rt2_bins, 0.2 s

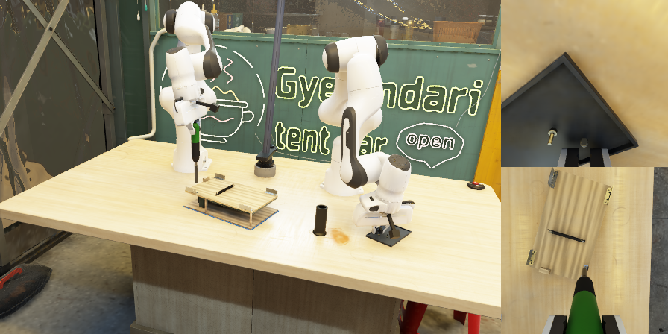R 455 -147 312, 0 25 -97, 100 0 0, 30. L 423 521 20, -21 -10 -97, 45 -90 0, 9. Camera 1814 463 717, -90 -27 -34, -29 96 3

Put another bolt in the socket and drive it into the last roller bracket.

0 128 128 128 128 128 128 255 128 129 128 128 128 128 224
